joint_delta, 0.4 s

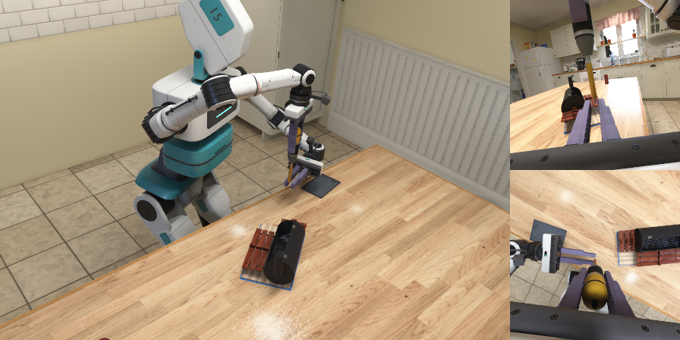R joints 130 8 -108 81 -49 87 65, 433 -2 277, 0 0 -100, 0 -100 0, 36. L joints 26 39 -41 95 -45 55 -89, 431 8 116, 0 -100 0, -100 0 0, 16. Torso joints 278. Base. Camera 935 -1310 1094, -37 75 -55, 88 48 6

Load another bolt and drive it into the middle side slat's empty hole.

R516536506508503527483490 L515516489512483492525500 B500500500
